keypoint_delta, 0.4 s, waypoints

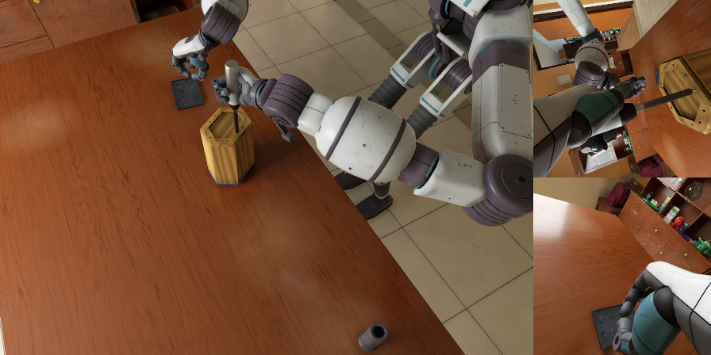R -233 860 955, 0 100 1, -89 -1 46, 0, tips 24 46 133, 27 71 136, 8 54 93. L -142 675 675, -92 40 3, -5 -4 -100, 0, tips 84 -118 97, 31 -48 96, 7 -42 80. Base. Camera 1008, 0 83 55, 100 -1 0

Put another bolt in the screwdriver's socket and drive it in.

R492522529496499498504499508t500500500i500500500m500499501 L500499502500500500500500500t499500501i501500493m500496493 B500500500
